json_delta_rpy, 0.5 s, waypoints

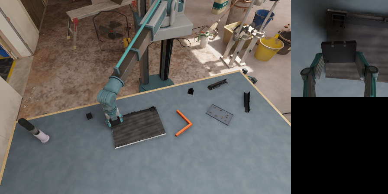R 687 -497 85, 2 0 -100, -17 99 -1, 58. Base. Camera 1178 -421 909, -59 14 -79, 26 96 -3

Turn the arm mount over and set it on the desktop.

{"arm": {"position": {"x": -40.4, "y": 108.9, "z": 12.5}, "rotation": {"roll": 0.9, "pitch": -1.5, "yaw": -8.3}, "grip": 0.52}}
